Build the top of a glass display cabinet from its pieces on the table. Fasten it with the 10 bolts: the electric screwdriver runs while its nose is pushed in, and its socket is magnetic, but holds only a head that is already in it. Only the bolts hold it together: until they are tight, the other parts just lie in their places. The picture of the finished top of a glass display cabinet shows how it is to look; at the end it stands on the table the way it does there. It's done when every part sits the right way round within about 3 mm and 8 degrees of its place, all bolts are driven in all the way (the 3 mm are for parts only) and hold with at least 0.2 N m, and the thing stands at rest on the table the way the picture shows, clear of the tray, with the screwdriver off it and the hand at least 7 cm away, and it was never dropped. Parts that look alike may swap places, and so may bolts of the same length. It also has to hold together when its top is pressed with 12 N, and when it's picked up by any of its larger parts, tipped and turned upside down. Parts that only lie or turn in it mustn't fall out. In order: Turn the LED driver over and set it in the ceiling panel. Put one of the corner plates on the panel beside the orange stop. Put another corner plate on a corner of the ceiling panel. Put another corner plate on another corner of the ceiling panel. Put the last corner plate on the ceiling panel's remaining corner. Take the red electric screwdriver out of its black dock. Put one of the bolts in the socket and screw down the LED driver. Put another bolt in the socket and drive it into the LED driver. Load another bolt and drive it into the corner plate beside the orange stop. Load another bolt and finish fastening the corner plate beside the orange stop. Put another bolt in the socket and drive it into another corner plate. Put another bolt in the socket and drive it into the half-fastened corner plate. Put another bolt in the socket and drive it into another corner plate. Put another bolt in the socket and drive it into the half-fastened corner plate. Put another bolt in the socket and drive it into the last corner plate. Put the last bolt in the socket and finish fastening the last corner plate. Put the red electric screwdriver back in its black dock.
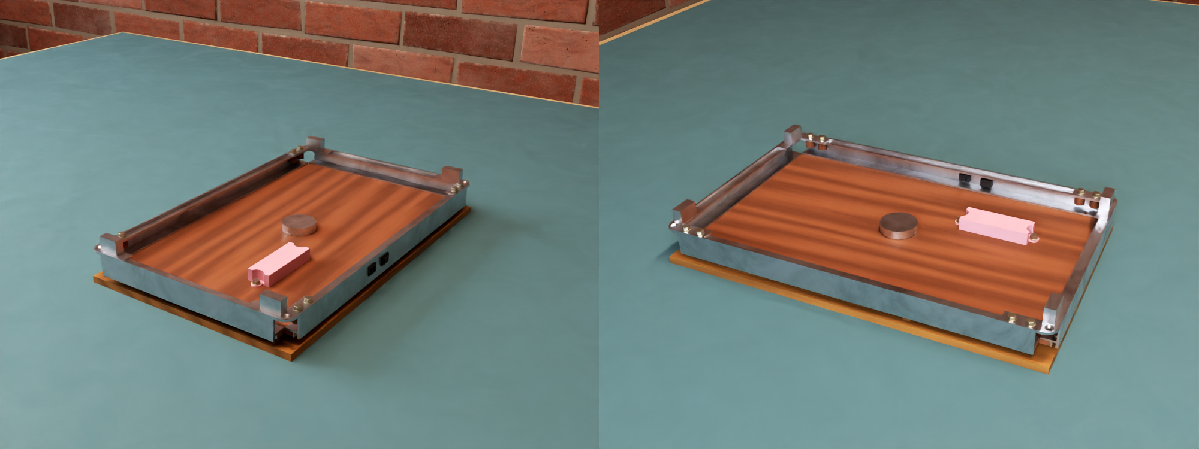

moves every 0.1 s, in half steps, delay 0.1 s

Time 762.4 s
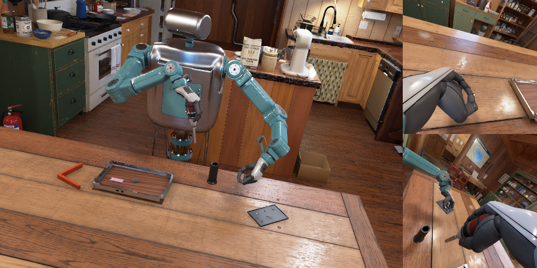C526 R512648591516598489563482424025t515524624i523565625m506564625e425640624 L562698563421555527507464593000t518461606i520449608m507455563e613657645

L407478546512536549500
L407482549512536549500
L405486553512536549500
L408484553510536547500
L413480549509534546500
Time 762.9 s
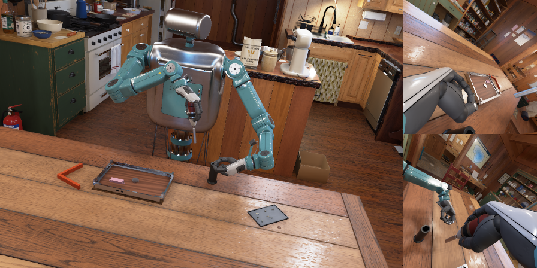C526 R512648591515598489563482424025t515524624i523565625m506564625e425640624 L535691579421510560555470578000t518461606i520449608m507455563e596669639

L418480544508530541500
L426480540508528536500
L436484534507524532500
L448486526506520527500
L467490517503514516500
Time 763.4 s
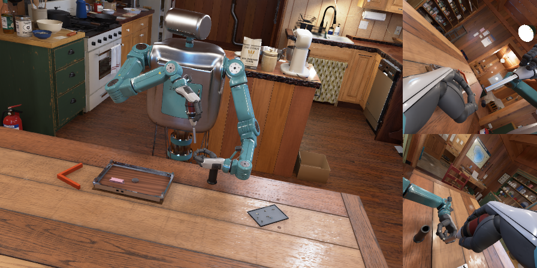C526 R512648591515598489563482424025t515524624i523565625m506564625e425640624 L519685588437485576578486562000t518461606i520449608m507455563e582674635

L485494508501506507500
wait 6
Lt501495497
hold
Ri498484494
hold
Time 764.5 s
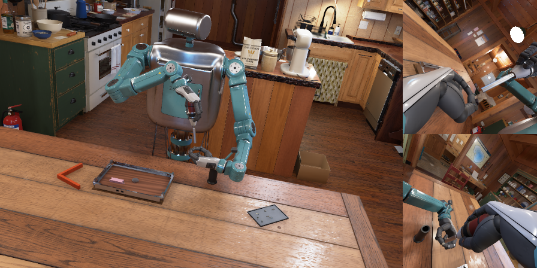C526 R512648591515598489563482424025t515524624i523565625m506564625e425640624 L516684590441480579581490558000t518461606i520449608m507455563e577675634

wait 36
Li500504498
hold
hold
hold
hold
hold
hold
hold
hold
hold
hold
hold
hold
Rt504535486
hold
hold
hold
hold
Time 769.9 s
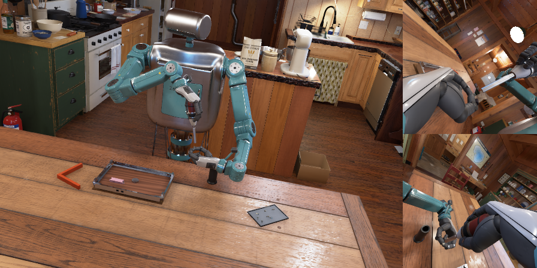C526 R512648591516598489563482424025t515524624i523565625m506564625e425640624 L516684590441481579581490558000t519461606i519449608m507455563e577675634

hold
L500498500
L501492499
L501488499
L501486499
L501486499
L504486499
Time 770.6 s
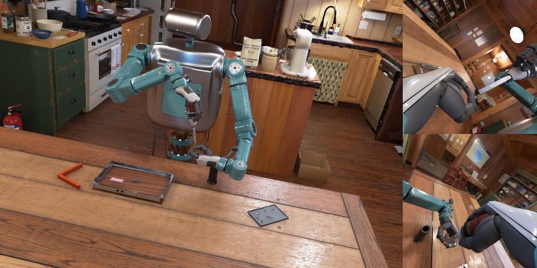C526 R512648591516598489563482424025t515524624i523565625m506564625e425640624 L516681590441481579581490558000t519461606i519449608m507455563e578675634

L503490500
L500492500
L500494500
hold
hold
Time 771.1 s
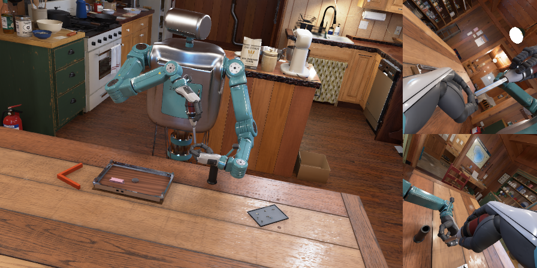C526 R512648591516598489563482424025t515524624i523565625m506564625e425640624 L517679590441481578581490558000t519461606i519449608m507455563e579675634

L500498500
hold
L499498501
hold
hold
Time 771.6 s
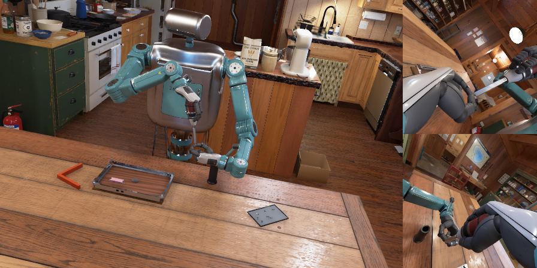C526 R512648591516598489563482424025t515524624i523565625m506564625e425640624 L517679590441481579581490558000t519461606i519449608m507455563e579675634

L499500501
hold
L499500501499504499500
L500498500497512494500
L500498500497516494500
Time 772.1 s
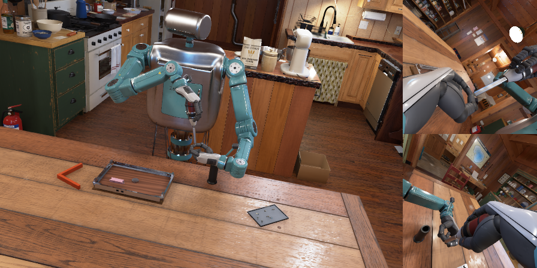C526 R512648591515598489563482424025t515524624i523565625m506564625e425640624 L517679590444482581583489555000t519461606i519449608m507455563e579674633

L499498499497518494500
L500500500499516496500
hold
hold
hold
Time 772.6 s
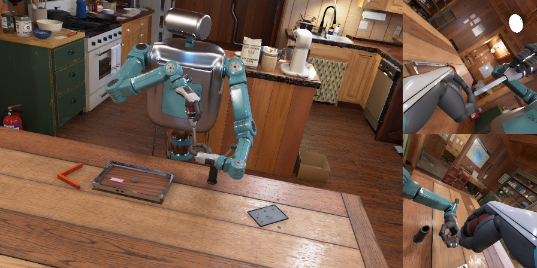C526 R512648591516598489563482424025t515524624i523565625m506564625e425640624 L517679590452484586588487547000t519461606i519449608m507455563e576671628

hold
hold
hold
hold
hold
hold
hold
Lt500495497
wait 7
L500500500497494500500
L501498499490482498500e533510527
L501498499488486495500
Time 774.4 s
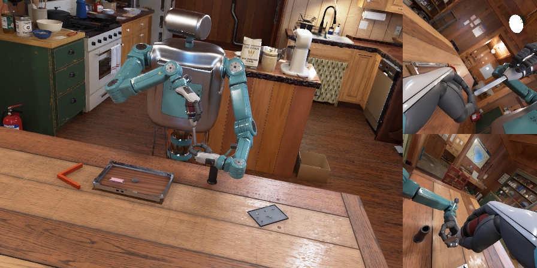C526 R512648591516598489563482424025t515524624i523565625m506564625e425640624 L517679590449486585586488550000t518461606i519449608m507455563e577671628

L501498499492508494500
L497498497497526494500
L496500498502532496500
hold
L501500501497494500500
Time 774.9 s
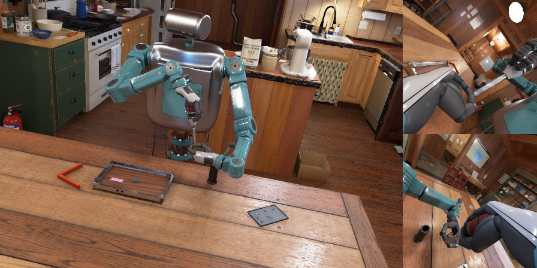C526 R512648591515598489563482424025t515524624i523565625m506564625e425640624 L517679590460491591591486539000t518461606i519449608m507455563e574667623

L501500501496482501500
L501500501497486500500
hold
hold
hold
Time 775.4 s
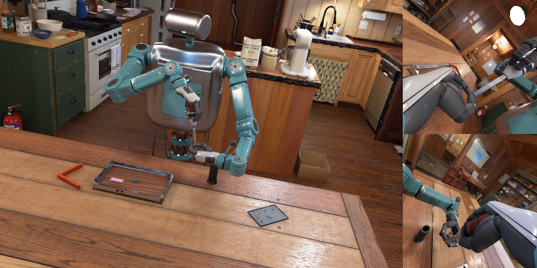C526 R512648591515598489563482424025t515524624i523565625m506564625e425640624 L517679590452493587587487547000t518461606i519449608m507455563e578669627

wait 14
Lt500496497
L501498499497500500500i501503498
L501500499492502497500
L503500497486502494500t500497498
L503506497489502494500
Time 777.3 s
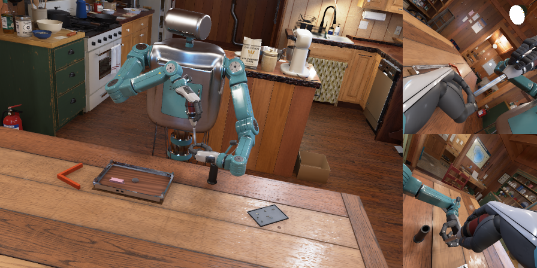C526 R512648591516598489563482424025t515524624i523565625m506564625e425640624 L517679590452496588587488547000t518461606i520449608m507455563e578669627

L503512497
L501516499i500502499m500500501
L503518500i500503498
L503514500
hold
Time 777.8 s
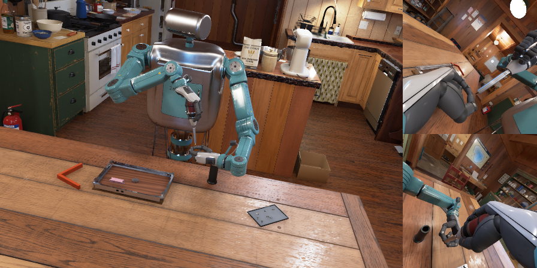C526 R512648591516598489563482424025t515524624i523565625m506564625e425640624 L518683589453501588588487547000t518460605i519450607m507455564e578668626

Li500502499
hold
hold
hold
Lt500498499
Lm500500501
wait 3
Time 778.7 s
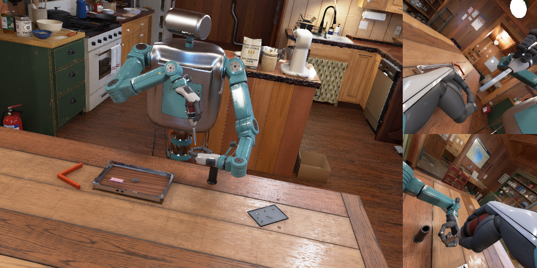C526 R512648591516598489563482424025t515524624i523565625m506564625e425640624 L518683589453501588588487547000t518460605i519450607m507455564e578668625

hold
hold
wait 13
B507500500
B521500500
B531500500
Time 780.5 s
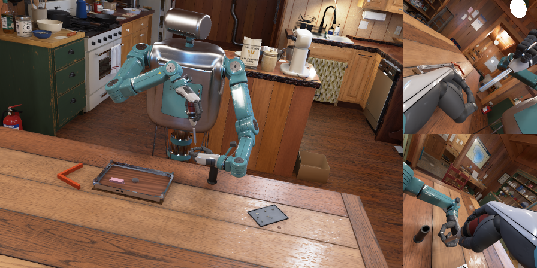C526 R512648590515598489563481425025t515524624i523565625m506564625e424640620 L518683588453502588588488547000t518460605i519450607m507455564e577668622

B531500500
B519500500
hold
hold
hold
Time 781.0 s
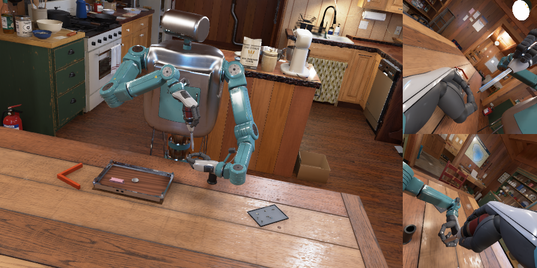C526 R510648578516598489563482424025t515524624i523565625m506564625e422640611 L516683576453501588588487547000t518460605i519450607m507455564e576668613

hold
hold
hold
hold
hold
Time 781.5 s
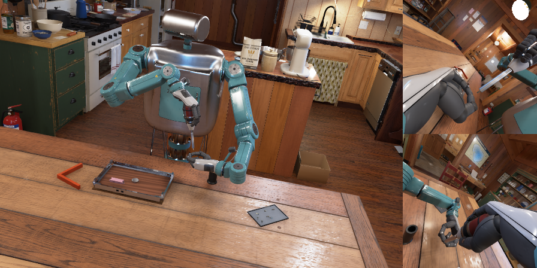C526 R510648579515598489563482424025t515524624i523565625m506564625e423640612 L516683577453501588588487547000t518460605i519450607m507455564e576668613

hold
hold
hold
hold
hold
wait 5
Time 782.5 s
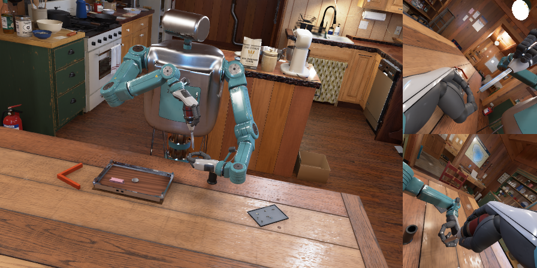C526 R510648579516598489563482424025t515524624i523565625m506564625e423640612 L516683577453501588588487547000t518460605i519450607m507455564e576668613

hold
hold
hold
hold
hold
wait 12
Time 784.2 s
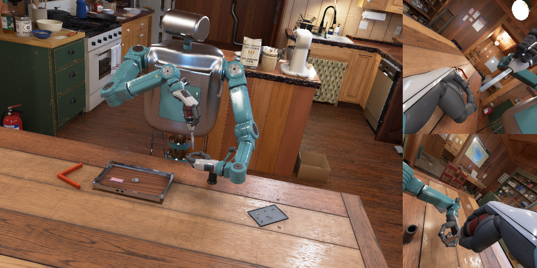C526 R510648579516598489563482424025t515524624i523565625m506564625e423640612 L516683577453501588588487547000t518460605i519450607m507455564e576668613

hold
hold
hold
hold
hold
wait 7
